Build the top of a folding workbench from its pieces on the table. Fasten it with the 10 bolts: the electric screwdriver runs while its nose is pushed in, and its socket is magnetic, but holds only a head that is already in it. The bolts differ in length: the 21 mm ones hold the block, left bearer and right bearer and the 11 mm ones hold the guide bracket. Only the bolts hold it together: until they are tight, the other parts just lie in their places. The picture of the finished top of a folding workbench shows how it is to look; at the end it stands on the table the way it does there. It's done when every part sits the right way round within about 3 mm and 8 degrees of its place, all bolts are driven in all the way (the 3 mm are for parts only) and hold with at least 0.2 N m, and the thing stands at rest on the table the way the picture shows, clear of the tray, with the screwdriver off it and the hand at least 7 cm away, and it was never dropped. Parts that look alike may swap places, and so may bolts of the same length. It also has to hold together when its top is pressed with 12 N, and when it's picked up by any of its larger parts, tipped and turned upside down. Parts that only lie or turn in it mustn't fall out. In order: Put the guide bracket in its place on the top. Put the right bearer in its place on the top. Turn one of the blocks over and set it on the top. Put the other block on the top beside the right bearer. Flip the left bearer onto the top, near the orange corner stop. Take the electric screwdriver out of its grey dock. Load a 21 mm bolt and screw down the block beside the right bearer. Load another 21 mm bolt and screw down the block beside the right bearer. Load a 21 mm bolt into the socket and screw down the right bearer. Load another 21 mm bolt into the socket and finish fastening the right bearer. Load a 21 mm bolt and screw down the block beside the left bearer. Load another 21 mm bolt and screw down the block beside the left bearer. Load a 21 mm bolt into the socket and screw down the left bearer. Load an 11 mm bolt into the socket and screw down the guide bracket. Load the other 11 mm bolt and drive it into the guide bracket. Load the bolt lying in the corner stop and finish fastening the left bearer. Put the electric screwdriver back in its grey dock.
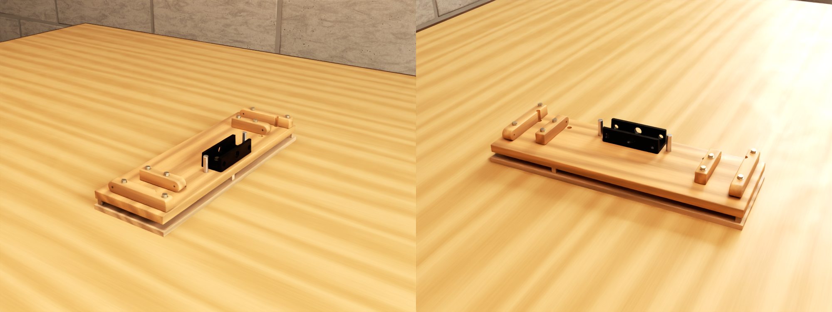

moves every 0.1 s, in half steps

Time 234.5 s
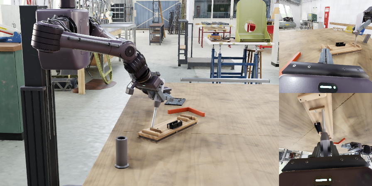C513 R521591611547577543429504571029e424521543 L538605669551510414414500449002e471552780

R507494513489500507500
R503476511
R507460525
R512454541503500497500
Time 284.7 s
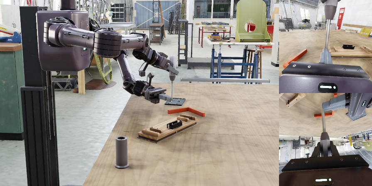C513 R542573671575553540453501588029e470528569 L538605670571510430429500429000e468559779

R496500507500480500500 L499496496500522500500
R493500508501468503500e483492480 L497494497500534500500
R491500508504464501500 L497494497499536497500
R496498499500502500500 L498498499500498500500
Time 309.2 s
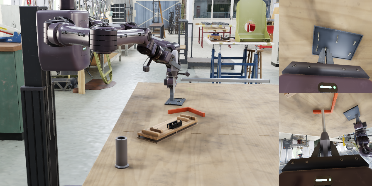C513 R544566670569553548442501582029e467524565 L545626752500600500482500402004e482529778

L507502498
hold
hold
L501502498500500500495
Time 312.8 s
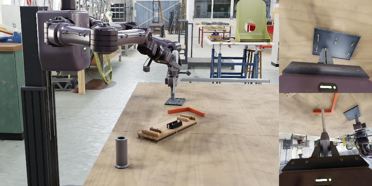C513 R544567670569554548442501582029e467524565 L546624751500600500482500402002e482527778

L489450453488510492500
L490458432476516482500e472486531
L492470418466522475500
L494478412461528469500
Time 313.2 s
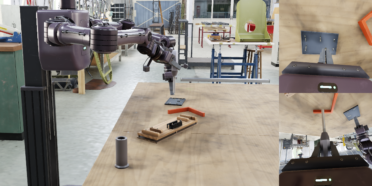C513 R544566670569553548442501582029e467524565 L545615738511598483469487406002e475525785

L492482412459530464500
L492482412459528462500
L492484412462526459500
L491488414464524455500
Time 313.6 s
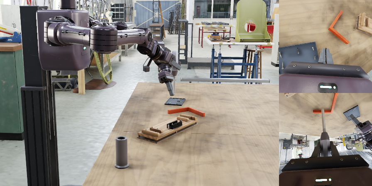C513 R544566670569553548442501582029e467524565 L543612718529582451444473421002e464529793

L490490415464524455500
L491488414464522453500
L492488412465518450500
L491488414468514448500
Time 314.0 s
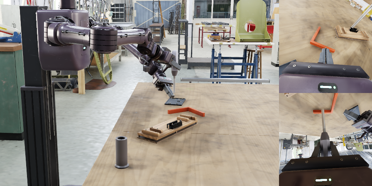C513 R544566670569554548442501582029e467524565 L541609699543553427424478439002e461536794

L490486415470512449500e523552472
L489486415471510451500
L488488417476506457500
L489490428482502469500
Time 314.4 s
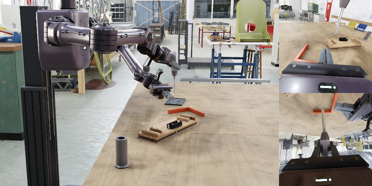C513 R544566670569554548442501582029e467524565 L539607681549519415414495449002e466548787

L492490439489500482500
R491492508501494498500 L495492455497500491500
R485490516500486500500 L495494467499500496500
R485500514502484501500 L496496484
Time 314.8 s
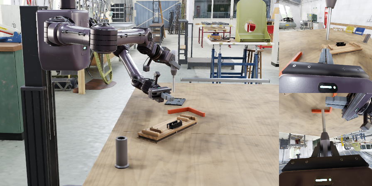C513 R543566671567554552438501579029e467524565 L538605670551510414414500449002e469554781

R491510510502484501500
R494514505
R497512501501496498500
R498506499
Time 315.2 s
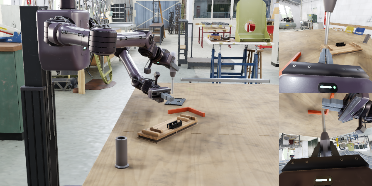C513 R542569673563553557432500574029e466526564 L538605670551510414414500449002e469554781

R499500497 L496498499
hold
hold
L498500499
hold
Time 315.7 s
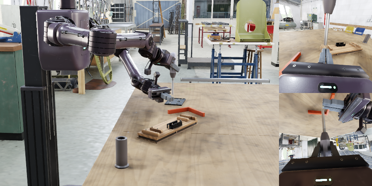C513 R542569673563553557432500574029e466526564 L538605669551510414414500449002e469554781

hold
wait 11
R496498499
R494502500
R492506500499500502500
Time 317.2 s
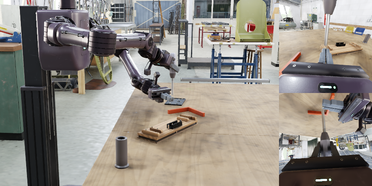C513 R541570673562553557432500574029e466526564 L538605669551510414414500449002e469554781

R494506498 L498496499
R496504499
R498506499 L498498499
R498504499
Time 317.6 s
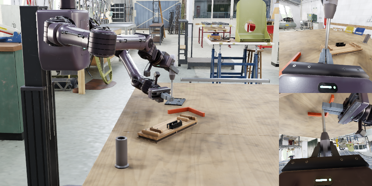C513 R541572673562554557432500573029e466527564 L538605669551510414414500449002e469554781

R498502499
hold
R498500499
hold
R497502497
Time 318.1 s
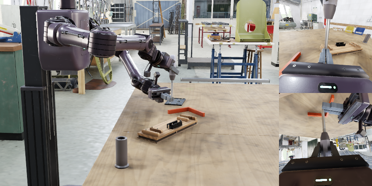C513 R541572673562554557432500573029e466527564 L538605669551510414414500449002e469554781

hold
hold
hold
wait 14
R499502497500508500500 L498496499498492499500
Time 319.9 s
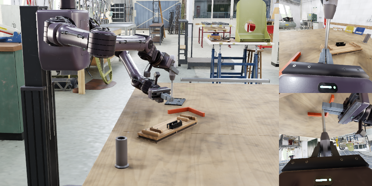C513 R541572673562553558432500574029e466528564 L538605669551510414414500449002e469554781

R499502496500524500500 L500496500498478499500
R499500496498534499500 L500494500499468497500e497522489
R499502496498536499500e527500529 L499494502499464497500
R499502496500524500500 L497496501500474500500
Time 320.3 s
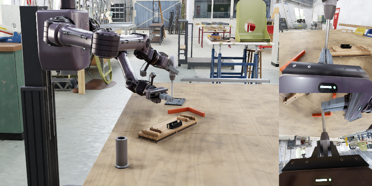C513 R542572672574553542450500587029e469528568 L538605669568509427427500432002e468558779

R498500499500504500500 L497500501500494500500
R497500501500488500500 L498498499498514499500
R497500503500474500500 L499498497498528499500
R494500505500466500500 L497498497501534498500
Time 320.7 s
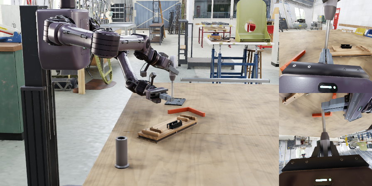C513 R542573672570553547444500583029e468528566 L539605669563509423422500437002e468556780

R492498504500464500500 L494496498501536498500
R492498504498464499500 L496496499500536500500
R492498504497464501500 L496496499500536500500
R493498502497466501500 L496496501500534500500
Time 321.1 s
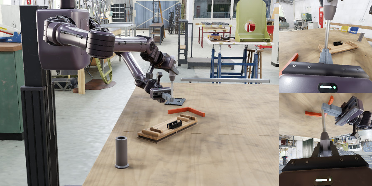C513 R541573673554553565423500564029e465528563 L538605669539510408408500461000e471552780

R493498502498470499500 L497496501500530500500
R496498501500482500500 L497496501500518500500
R497498497497500501500e505492504 L498496499500500500500
R499498497498516499500 L498496499498484499500
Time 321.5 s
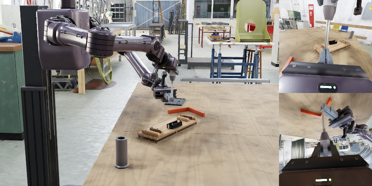C513 R541573673545553572415499553029e464527563 L538605669525510404403500474002e474550779

R501500498498528499500 L497498501499470497500
R501498496500532500500 L497498501500466500500
R501496498500528500500 L499496502500472500500
R501498498501520498500 L501498503500480500500
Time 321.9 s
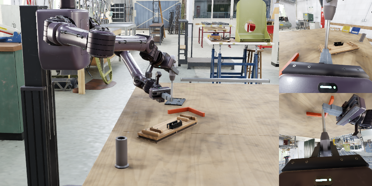C513 R541572673560553560429500571029e465528564 L538605669547510412412500453000e470553781

L500500500
R497498497502502501500
Re503492503
Le507502498
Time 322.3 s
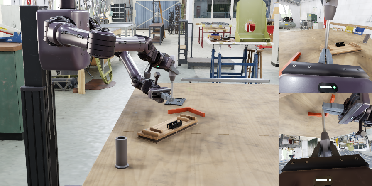C513 R541573672563552558432500574029e466528564 L538605669550510414414500450002e469554781

hold
R497496501
R496500501499500502500
hold
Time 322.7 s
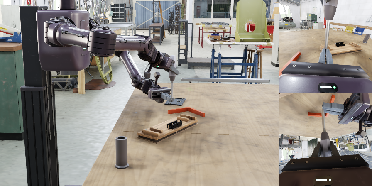C513 R541573673563553557432500574029e466527564 L538605669550510414414500450002e470553781

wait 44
L498498499500500500515
L498498499500500500511
hold
hold
hold
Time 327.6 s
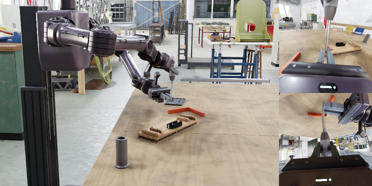C513 R541573673562553557432500574029e466527564 L538605669550510414414500450009e470553781

hold
L497500501
L490498512
R499496497 L483496528499498502500
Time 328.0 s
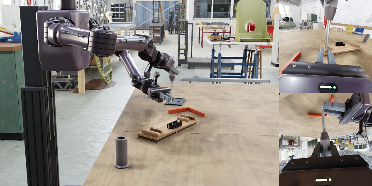C513 R541573673562553557432500574029e466527564 L537605671550510414414499449013e469553782

R502494486 L485498548497498516500
R504494468 L492502560493496536500
R496496446 L501502557490492553500
R484498428 L504504547487488563500
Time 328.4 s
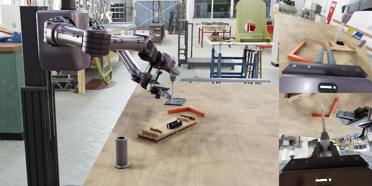C513 R542572666562553557432500574029e461526560 L536605683550519415419475447013e463547789

R478498414 L506504542487484569500
R474500406500498500500 L507504538488480572500
R473502404 L510504536489476570500
R475504404 L510504535488474567500
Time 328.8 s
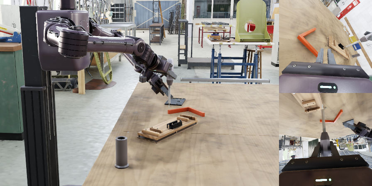C513 R536573646562553558432500573029e444526549 L538607691547538420453435441013e459541794

R476502402501498498500 L510504535488470565500
R476500401 L510506535490466566500e508480500
R476500401 L510504535491464564500
R476502402500498500500 L510506535491462562500
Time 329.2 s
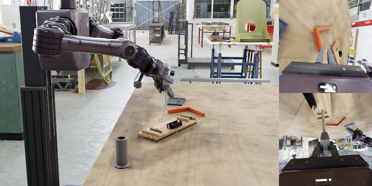C513 R530574621561553559431500572029e424524543 L542608700542557430513419443013e460537795

R473502404 L512506535494458561500
R473502404 L512504535494456561500
R473504406 L510504535495454557500
R473504410 L508504534497450556500
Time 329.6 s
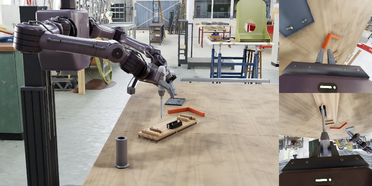C513 R524575600561553559430500572029e409522543 L544610708535573441565436460013e462536793

R477506424500498500500 L510504535498448554500
R485510441 L510504536499446550500
R491518462e494506500 L512504537500444548500
R492520479 L512504537502442547500e534496477
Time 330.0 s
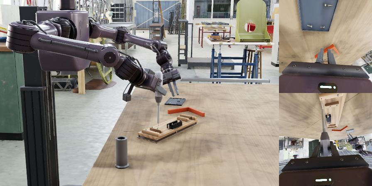C513 R521579588560553560430500571029e403521543 L547611716527585454595468495013e468536790

R494516492 L510506536504440543500
R496510499 L510504535507438540500
L508506534507436538500
L510504535508434536500
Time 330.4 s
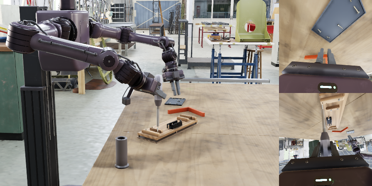C513 R520581587560553560430500571029e403521543 L550612723518594470591496541013e475535784

L510506535511434533500
L508508536512434529500
L508508536513432527500e538490457
Re504506499 L510510536516432524500e544472453
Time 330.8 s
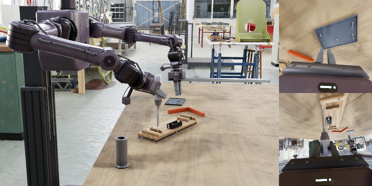C513 R520581587560553560430500571029e404521543 L553614731507599486558507581013e482535776

R497498501 L511514539517436520500e542466452
L512518543516440515500e538474451
L512526541514456510500e530484457
Re504504499 L509534532509474505500
